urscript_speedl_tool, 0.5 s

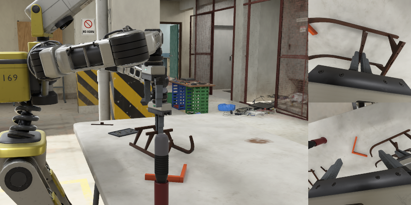R -5 175 1107, 0 100 0, -32 0 95, 110. L 22 339 1345, 1 100 0, -52 0 85, 8. Base. Camera 447, 0 16 99, 100 0 0

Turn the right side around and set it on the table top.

speedl(in_tool([0.000, 0.000, 0.000, 0.00, 0.00, 0.00]), a=5) # right
rq_move(0) # right
speedl(in_tool([0.022, -0.005, -0.041, 0.00, -0.01, -0.69]), a=5) # left
rq_move(254) # left
set_base([0.000, 0.000, 0.000])
